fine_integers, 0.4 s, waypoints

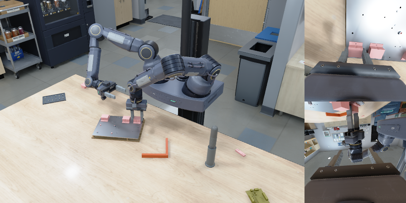R 351 -199 167, 0 100 0, -100 0 0, 79. L 350 -69 43, 0 0 -100, 49 -87 0, 40. Base. Camera 1331 799 1007, -66 -51 -54, -60 80 -2
35070,-19857,16678,-12088,12056,12138,7936,34982,-6870,4256,-30351,-7975,45,3968,0,0,0

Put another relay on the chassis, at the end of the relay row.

35085,-19863,16679,-12094,12062,12135,7936,35297,-7101,4020,-30394,-7826,14,5368,9,-15,0
